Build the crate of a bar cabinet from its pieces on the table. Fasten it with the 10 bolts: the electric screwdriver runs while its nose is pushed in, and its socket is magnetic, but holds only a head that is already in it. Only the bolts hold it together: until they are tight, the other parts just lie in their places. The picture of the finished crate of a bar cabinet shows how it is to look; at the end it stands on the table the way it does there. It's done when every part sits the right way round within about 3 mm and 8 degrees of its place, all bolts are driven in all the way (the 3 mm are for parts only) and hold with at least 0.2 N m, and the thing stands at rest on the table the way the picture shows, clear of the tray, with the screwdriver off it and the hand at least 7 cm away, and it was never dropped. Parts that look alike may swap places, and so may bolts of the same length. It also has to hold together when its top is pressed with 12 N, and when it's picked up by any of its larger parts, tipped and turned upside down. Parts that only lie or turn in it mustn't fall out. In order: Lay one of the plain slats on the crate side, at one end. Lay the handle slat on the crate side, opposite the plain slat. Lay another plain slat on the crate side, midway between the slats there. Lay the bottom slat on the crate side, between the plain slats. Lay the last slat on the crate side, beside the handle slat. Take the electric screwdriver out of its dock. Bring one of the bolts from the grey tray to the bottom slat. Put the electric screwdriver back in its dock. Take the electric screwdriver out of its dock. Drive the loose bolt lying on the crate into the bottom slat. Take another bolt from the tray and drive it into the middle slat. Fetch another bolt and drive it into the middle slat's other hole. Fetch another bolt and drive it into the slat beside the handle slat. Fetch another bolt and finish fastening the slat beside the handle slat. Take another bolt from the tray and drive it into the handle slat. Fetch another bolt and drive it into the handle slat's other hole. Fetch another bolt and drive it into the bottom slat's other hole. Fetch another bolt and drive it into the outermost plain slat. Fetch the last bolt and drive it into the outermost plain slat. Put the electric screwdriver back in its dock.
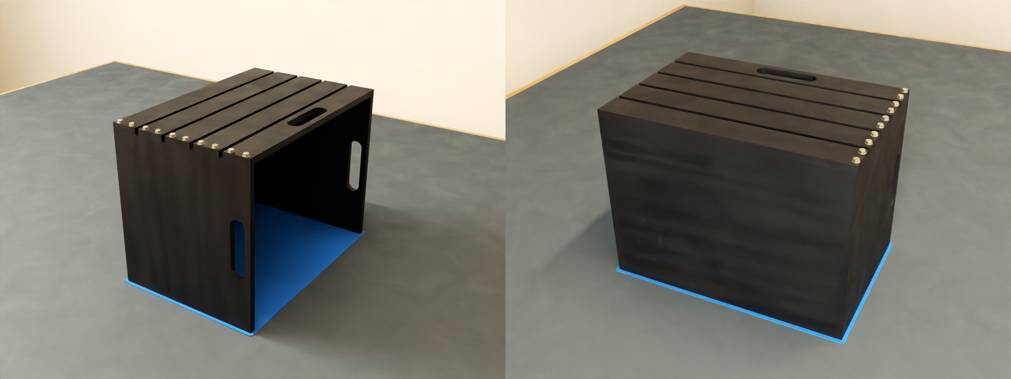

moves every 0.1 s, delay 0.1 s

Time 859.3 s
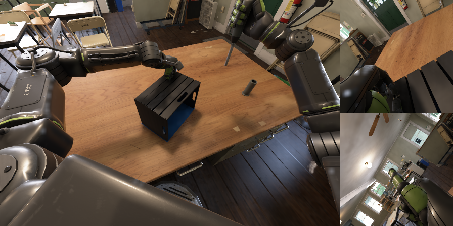C554 R545531375402480508510490599000t567594580i522540573m505535563r489532561l472543572e600575279 L503601384508598515452517414001t517464606i518441608m507456574r491460566l479461560e415554328

Lt501500501i500502500
Lt500497501i500505500
Lt500496501
Li501505500
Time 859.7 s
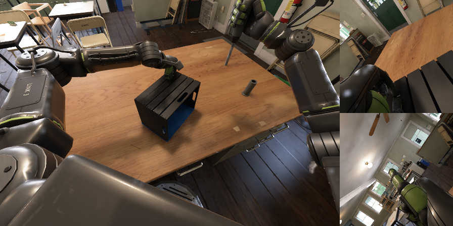C554 R545530375402480507510490599000t567594580i522540573m505535563r489532561l472543572e600575279 L504601384508598515452517414000t518463606i519444608m507456574r491460566l479461560e415554328

Li501505500
Lt500498501
Lt500501500i500501499
Lt500499499i500502498m500500498r500500498l500500498
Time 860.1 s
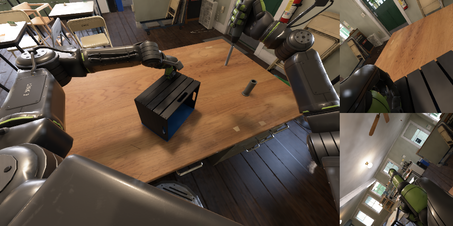C554 R545531375402480507510490599000t567594580i522540573m505535563r489532561l472543572e600575279 L504601384508598515452517414000t517460607i519448609m507456574r491460566l479461560e415554328

Lm500500497r500500497
L501500499t500498499i500503498m500500497l501500497
Lm500500497r499500497
Lm500500497r499500497l500499498
